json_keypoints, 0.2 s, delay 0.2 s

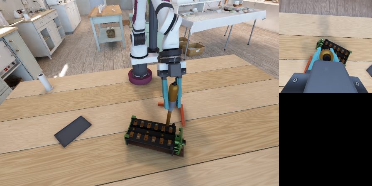R 492 28 224, 46 -2 -89, -5 -100 0, 30. Camera 762 -117 539, -74 10 -66, 17 98 -4
{"arm": {"points": [437.9, 30.3, 331.0, 493.7, 52.6, 224.2, 491.2, 3.1, 224.1]}}

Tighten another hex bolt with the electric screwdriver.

{"arm": {"points": [418.8, -9.7, 333.1, 473.9, -2.5, 226.3, 472.8, -22.4, 226.3]}}
